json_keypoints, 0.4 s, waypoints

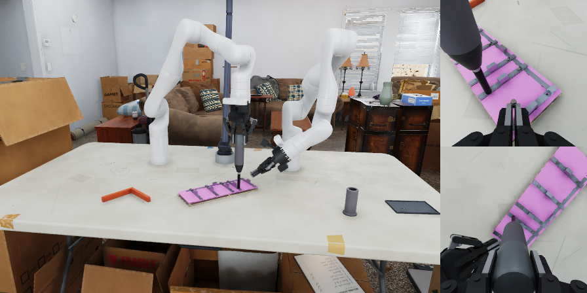R 381 103 228, 0 0 -100, -26 -97 0, 37. L 339 172 75, -1 -78 -62, -100 6 -6, 2. Camera 1583 190 542, -95 -13 -28, -13 99 0
{"right": {"points": [381.4, 103.0, 348.5, 388.8, 130.4, 228.4, 374.0, 75.3, 228.5]}, "left": {"points": [340.1, 265.5, 149.8, 328.1, 172.2, 74.5, 349.6, 170.9, 75.8]}}

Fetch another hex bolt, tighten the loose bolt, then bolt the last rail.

{"right": {"points": [381.3, 102.8, 344.6, 383.6, 112.6, 224.6, 378.4, 93.3, 224.6]}, "left": {"points": [333.1, 226.9, 122.5, 323.0, 132.4, 48.6, 343.0, 132.3, 48.6]}}
